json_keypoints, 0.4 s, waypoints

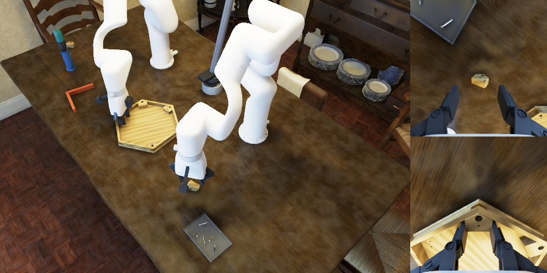R 443 -88 38, 0 -1 -100, -82 -57 0, 39. L 449 388 104, 0 0 -100, 58 -82 -1, 66. Camera 828 887 1084, -42 -48 -77, -75 66 0
{"right": {"points": [442.4, -87.2, 158.0, 467.2, -71.5, 37.9, 418.4, -105.1, 38.0]}, "left": {"points": [449.5, 387.9, 223.8, 474.0, 353.2, 103.6, 424.4, 423.6, 104.1]}}

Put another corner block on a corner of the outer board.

{"right": {"points": [442.6, -87.9, 155.3, 463.1, -75.4, 35.2, 423.2, -102.9, 35.3]}}
